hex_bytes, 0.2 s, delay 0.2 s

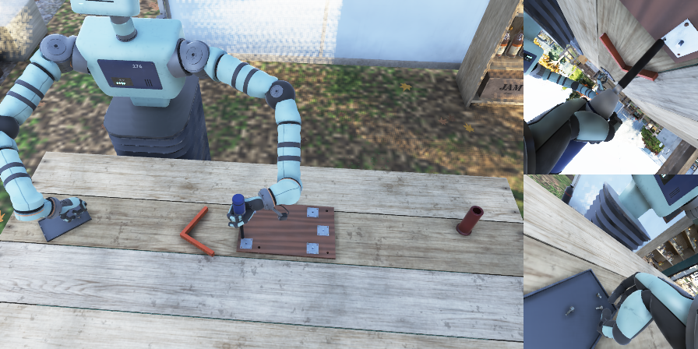R -609 1125 747, 1 100 0, 65 0 76, 5, tips 14 27 91, 15 52 92, 6 36 62. L -89 990 623, -49 8 -87, 86 -11 -49, 0, tips 31 -55 86, 17 -30 60, 5 -28 60. Base. Camera 1905, 0 77 64, 100 0 0

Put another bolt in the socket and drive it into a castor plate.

800800800800800800F20800800800800800800800800800804803803800800800FFF800800800800800800800800800800800800
